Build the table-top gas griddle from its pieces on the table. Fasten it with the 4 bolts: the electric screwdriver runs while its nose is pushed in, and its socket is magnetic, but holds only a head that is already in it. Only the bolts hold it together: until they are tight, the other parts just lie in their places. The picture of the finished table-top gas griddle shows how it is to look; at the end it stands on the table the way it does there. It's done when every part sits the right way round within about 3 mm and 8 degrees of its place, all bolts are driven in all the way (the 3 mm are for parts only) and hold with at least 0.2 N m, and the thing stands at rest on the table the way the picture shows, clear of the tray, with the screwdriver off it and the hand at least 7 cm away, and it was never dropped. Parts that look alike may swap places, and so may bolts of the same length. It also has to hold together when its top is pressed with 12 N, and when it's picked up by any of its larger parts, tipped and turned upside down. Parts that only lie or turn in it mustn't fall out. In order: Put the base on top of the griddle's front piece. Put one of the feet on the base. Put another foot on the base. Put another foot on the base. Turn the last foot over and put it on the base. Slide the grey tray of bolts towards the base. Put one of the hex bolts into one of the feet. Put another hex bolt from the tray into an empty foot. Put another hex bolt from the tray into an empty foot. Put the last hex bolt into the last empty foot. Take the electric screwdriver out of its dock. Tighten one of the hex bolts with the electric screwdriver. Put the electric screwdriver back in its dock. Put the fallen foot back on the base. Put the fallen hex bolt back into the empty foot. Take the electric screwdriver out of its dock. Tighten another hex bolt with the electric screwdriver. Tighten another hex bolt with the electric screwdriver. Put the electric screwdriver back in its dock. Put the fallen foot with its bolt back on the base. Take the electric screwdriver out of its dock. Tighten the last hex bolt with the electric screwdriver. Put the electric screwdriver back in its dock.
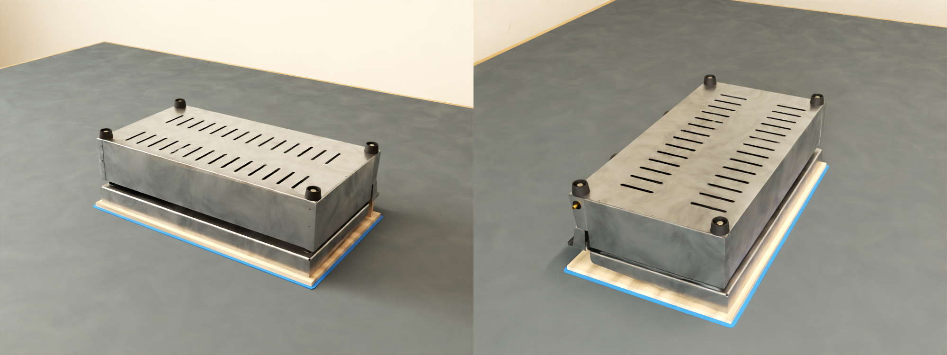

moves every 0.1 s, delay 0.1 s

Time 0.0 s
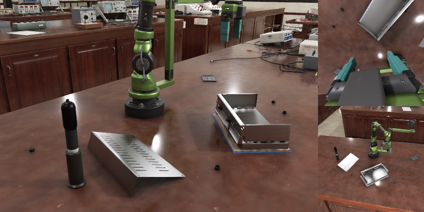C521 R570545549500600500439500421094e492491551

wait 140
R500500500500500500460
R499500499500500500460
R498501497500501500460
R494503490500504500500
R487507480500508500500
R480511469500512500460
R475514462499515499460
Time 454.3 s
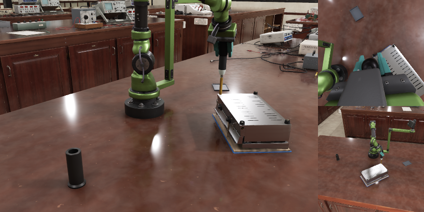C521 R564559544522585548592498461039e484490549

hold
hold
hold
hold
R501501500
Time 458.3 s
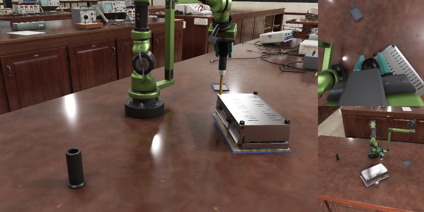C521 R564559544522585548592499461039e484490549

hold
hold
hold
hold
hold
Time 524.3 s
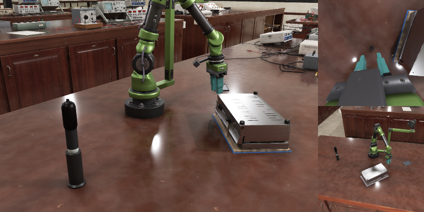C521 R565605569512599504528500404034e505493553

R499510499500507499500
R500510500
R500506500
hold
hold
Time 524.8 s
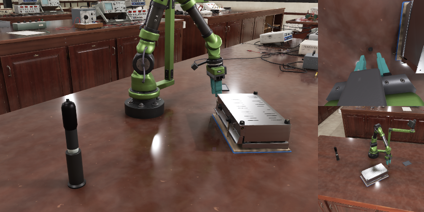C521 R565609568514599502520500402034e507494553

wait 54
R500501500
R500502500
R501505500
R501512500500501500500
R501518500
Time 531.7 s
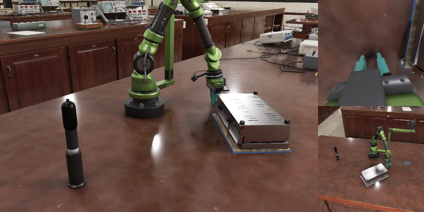C521 R565621569514599502518500402034e518498555

hold
R500500500500500500497
hold
R500500500500500500497
hold
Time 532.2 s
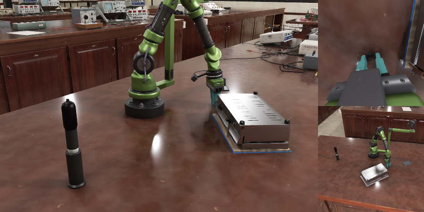C521 R565621568514599502518500402025e518498555

R500500500500500500497
hold
R500500500500500500497
hold
R500500500500500500497
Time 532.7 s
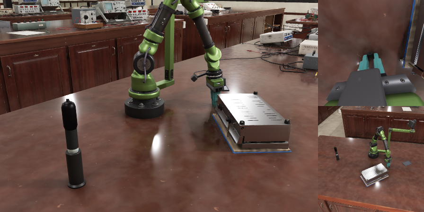C521 R565621568514599502518500402019e518498555

hold
R500500500500500500497
hold
R500500500500500500497
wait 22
R500499500
R500497500
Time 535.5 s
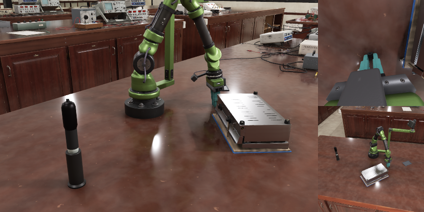C521 R565621568514599502518500402015e518498555

R499491499500499501500
R499485498500499503500
R499484496499497507500
R498486494498495511500
R497488492496493514500
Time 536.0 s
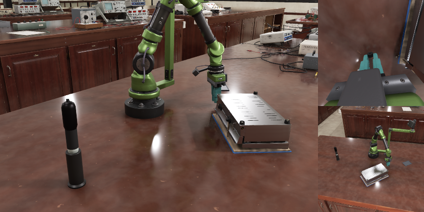C521 R564615567504600501522500403015e515497553

R496489490495492516500
R496490490495492517500
R496490489495492517500
R497489489494492517500
R497489489493492517500
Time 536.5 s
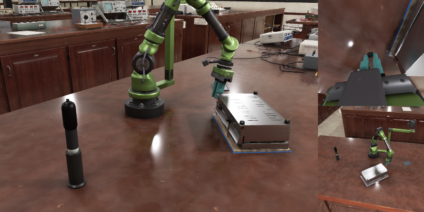C521 R562609561475596490537500407015e522500552

R497489489493493516500
R497489489493493516500
R497488489492492516500
R497488489491492516500
R498488488491492515500
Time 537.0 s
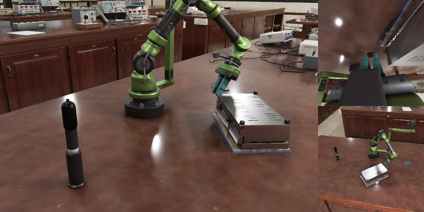C521 R561603555451582472550500413015e531506555

R499488488491492515500
R499487488490492515500
R499487488490492514500
R499487488489492514500
R499487488489492514500
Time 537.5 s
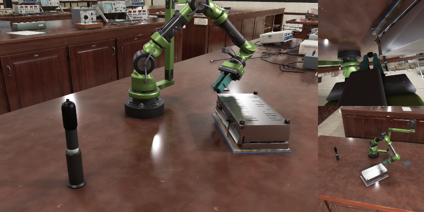C521 R560596549437560450562500422015e538512560

R499486488488492514500
R500486488488492513500
R500486489488492513500
R500486489487492513500
R501487489487492512500
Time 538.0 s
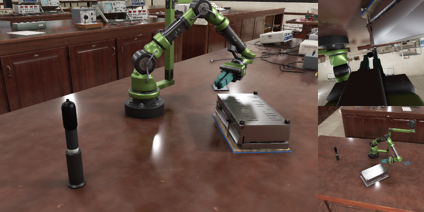C521 R560588543435531431573500432015e542518568

R501489490488493511500e505510512
R501495492490494509500
R501502494493495506500e507510502
R501506497496497503500
R500507499e506506495
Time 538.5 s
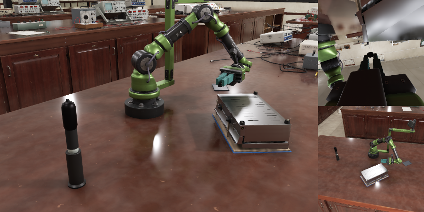C521 R561587539439511421579500439015e545523572

hold
hold
R500500500
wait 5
R500501500
hold
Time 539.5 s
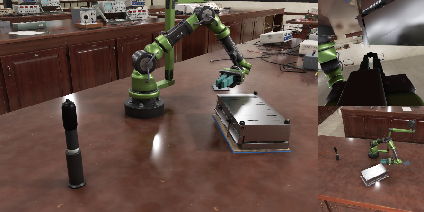C521 R561588539439511421579500439015e546524571

R500503500
R501508500
R501512500
R500512500
R500510499
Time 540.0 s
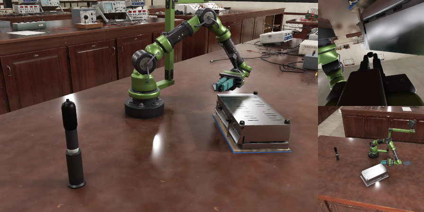C521 R561592539439511421579500439015e548527570

R501506499
hold
hold
R500500500500500500511
hold
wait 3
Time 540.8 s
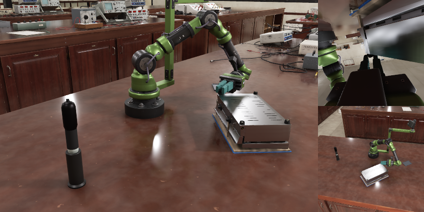C521 R561594539439511421579500439021e549528570

hold
hold
hold
hold
hold
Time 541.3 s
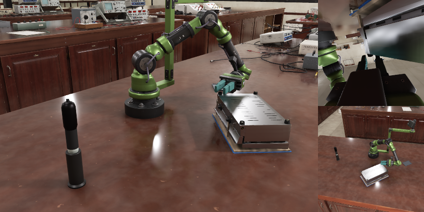C521 R561594539439511421579500439026e549528570

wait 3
R500499500
R500498501500500500508
R502493504
R506489507
R510487512
R512488515
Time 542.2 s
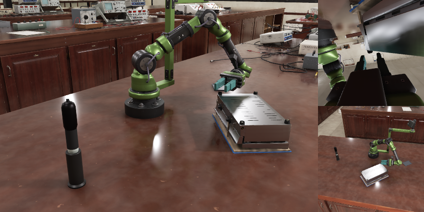C521 R563590541439511421579500439034e547527574

R509492512
R505496506
hold
hold
R500500500
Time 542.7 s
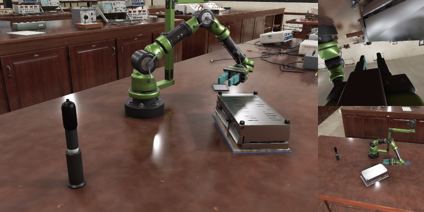C521 R566587545439511421579500439034e546528578

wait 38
R500500500500500500478
hold
R500500500501500500500
R499502501503497498500
R498504502507494495500
R498506504510492493500
R498507505512491492500e492479475
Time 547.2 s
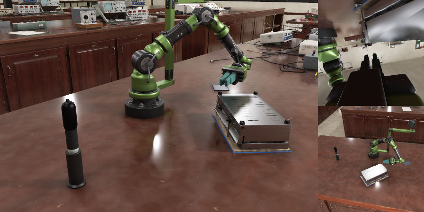C521 R566589546446521418584501445012e544523573

R498507506513490492500
R498507506514490492500
R498508506515489493500
R498508506515489493500
R498508507515490494500
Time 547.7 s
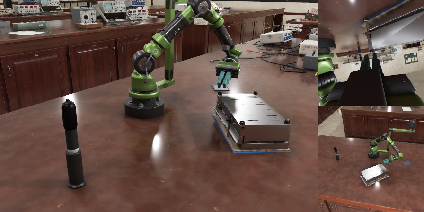C521 R564593549467549419593500463012e538512562

R499507508515490495500
R499507508515489495500
R498507508515489496500
R497507508516490497500
R497506509516490497500
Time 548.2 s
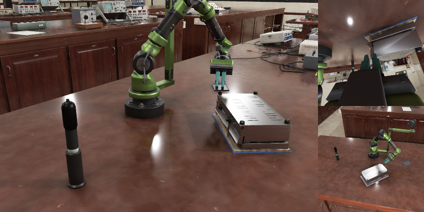C521 R563597553487572432598501482012e528503554

R497506509516489498500
R497506509516489498500
R497506509516490499500
R497506509516490500500
R496506509516489501500
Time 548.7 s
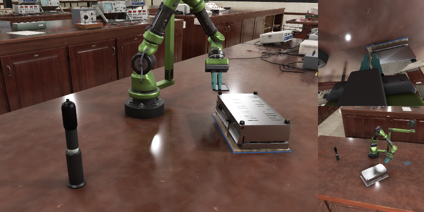C521 R562600558500589454600500501012e516497549

R496505510516489501500
R496505510516489501500
R496505510516489502500
R495505509516490503500
R495506508515490503500
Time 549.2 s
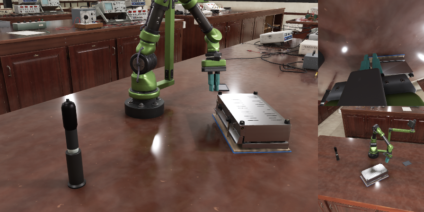C521 R559603563504598483598500522012e507494546

R496512505511492503500
R497518502507495502500
R499521499504498501500
R500520496
R500515497
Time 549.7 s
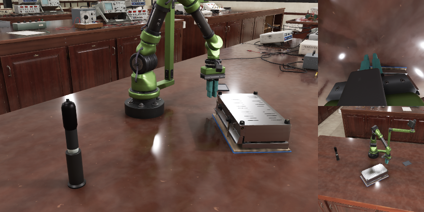C521 R558612564502600495596500530012e513496540

R500507498
R500502499
hold
R500500500
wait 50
R500500499
R502501495
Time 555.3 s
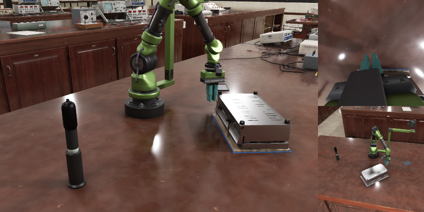C521 R558614563502600495596500529012e514497540

R503502489
R504503484
R505504481
R506505481
R505506482
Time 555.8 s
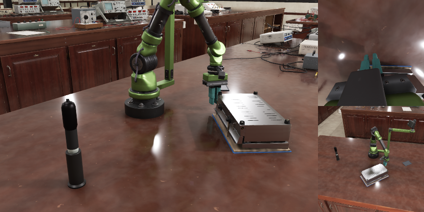C521 R561615555501600495596500529012e515498536

R504507485
R503507487
R503508490
R502509494
R501509498
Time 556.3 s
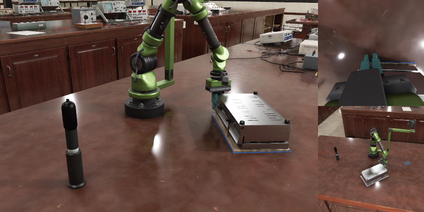C521 R562620549501600495596500529012e518500533

R500507499
R500505500
R500503500e502502496
hold
hold
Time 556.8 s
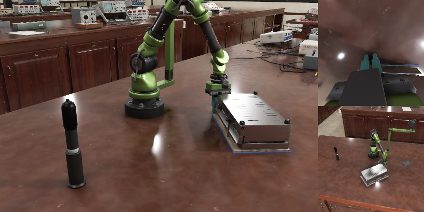C521 R562622549502600495596500529012e520502532

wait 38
R500500500500500500497
hold
hold
R500500500500500500497
hold
hold
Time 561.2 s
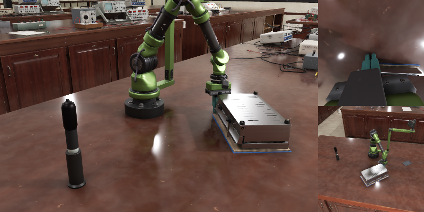C521 R562622549502600495596500529006e520502532

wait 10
R500498502
R499496505
R497495511
R494494517
R494494521500498500500
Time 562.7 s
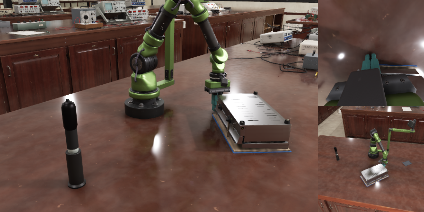C521 R561620553502600495596500529006e519500534

R495496522500495500500
R498498520500492500500
R501499516500487500500
R504500513500483500500
R505500512500482500500
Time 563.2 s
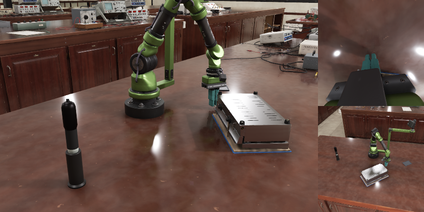C521 R560619563503600495588500547006e520500537

R505500511500481500500
R505501511501481500500
R505501511501482500500
R505501510500483500500
R503503509500485500500
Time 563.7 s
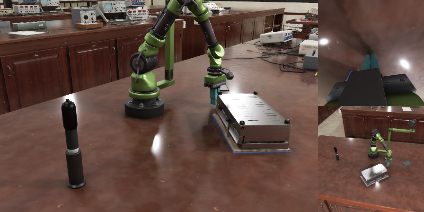C521 R563619569504600497568500573006e524503536

R502504506500490500500
R501505503500495500500
R501505501500498500500
R501504501
hold
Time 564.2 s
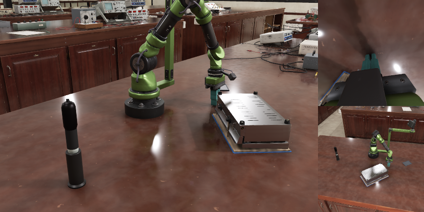C521 R564621571504600497560500580006e527504537

R500501500
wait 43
R500500500500500500506
hold
hold
hold
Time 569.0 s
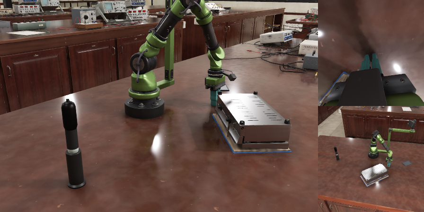C521 R564622571504600497560500580012e527504537

hold
R500499500
R500498500
R500494499
R500489499500501500500
R500488500500505500500
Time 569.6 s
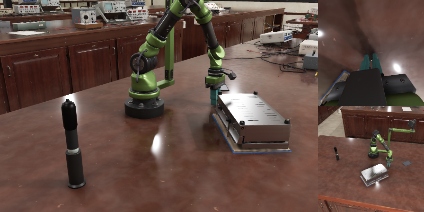C521 R564619570504600497560500580012e525503536

R501489500500510500500
R502493500500514501500
R501497499501517501500
R501499499501519501500
R502499499501519501500
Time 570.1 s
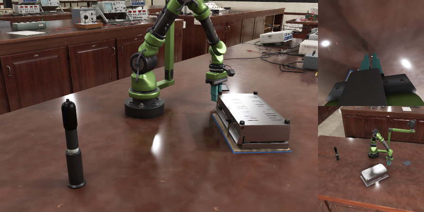C521 R564616570502600497579500561012e522502537

R502499500501519500500
R501499499501519500500
R501499499501519500500
R502499499500519501500
R502499500500519501500
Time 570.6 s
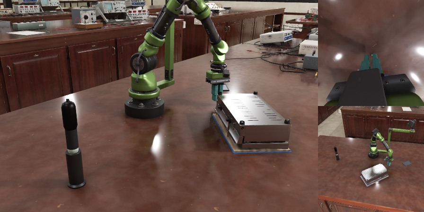C521 R565615570501600498595500530012e522501539

R501499500501519500500
R501499499501519500500
R502499499500519500500
R502499499500519500500
R502499499500519500500
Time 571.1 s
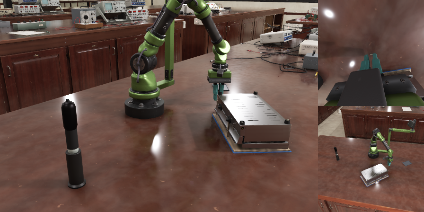C521 R566615569500600499600500494012e522501541

R502499499501519500500
R502498499501519500500
R502498499500519500500
R501499499500519500500
R502500499500519500500
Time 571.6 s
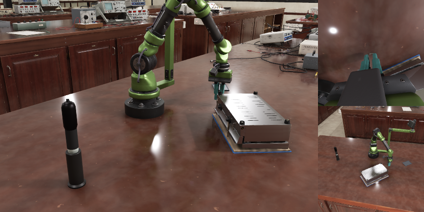C521 R567614569499600500592500460012e521500542

R502499499500520500500
R502499499500519500500
R502499499500519500500
R502499499500519500500
R502499499500519500500
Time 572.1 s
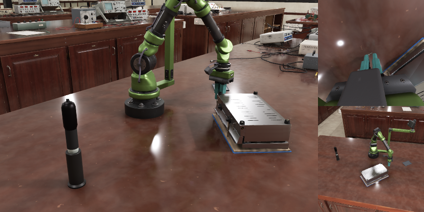C521 R568614568499600500572500430012e521500544

R502499500500519500500
R502499499500519500500
R501499499500519500500
R501499499500519500500
R502499499500519500500
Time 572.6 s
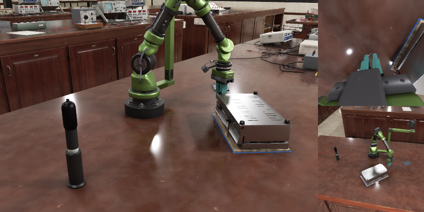C521 R569613568499600500543500410012e520499546

R502499499500519500500
R502499499500519500500
R502499499500519500500
R502499499500519500500
R502499499500519500500
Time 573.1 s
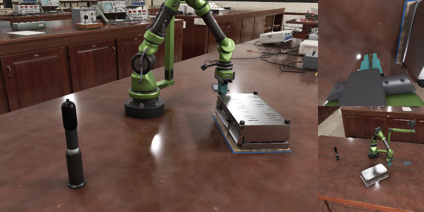C521 R570612567499600501508501400012e520499548

R501499499500519500500
R501499499500519500500
R502499498500519500500
R502499499500519500500
R501500499499517500500
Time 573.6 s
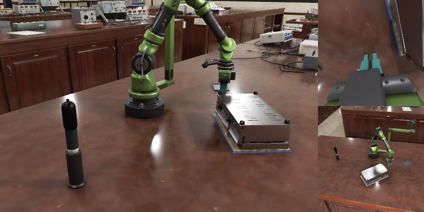C521 R571612567500600501473501404012e520499549

R501502499499514499500
R501504499500510499500
R501505500500505500500
hold
R500501500500500500500
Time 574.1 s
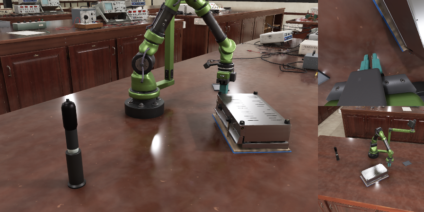C521 R571614567500600500458500409012e521499550

hold
hold
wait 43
R499501500
R494504503
R488508506
